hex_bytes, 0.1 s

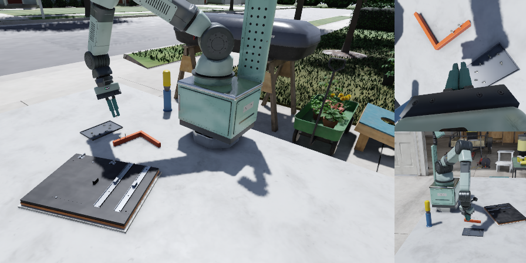R -325 444 939, 28 93 -25, -90 16 -40, 6. Camera 527, 1 48 88, 100 -3 0

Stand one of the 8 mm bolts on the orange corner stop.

8AE7B683076A6C37F1F5D
